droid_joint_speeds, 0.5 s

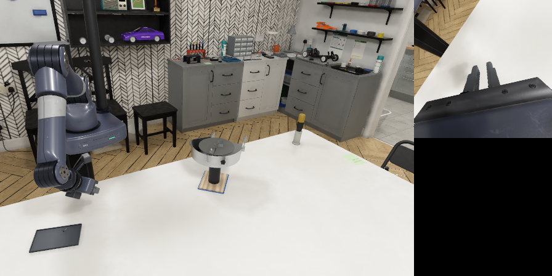R joints 27 64 72 20 83 20, 447 -116 141, -37 56 -74, 83 56 1, 18. Torso joints 586. Base. Camera 1276 -364 776, -64 61 -46, 67 74 5

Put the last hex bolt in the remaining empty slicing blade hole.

[0.33, 0.61, -0.79, -0.13, 0.55, -0.16, 0.84, 0.000, 0.000, 0.000, 0.000]
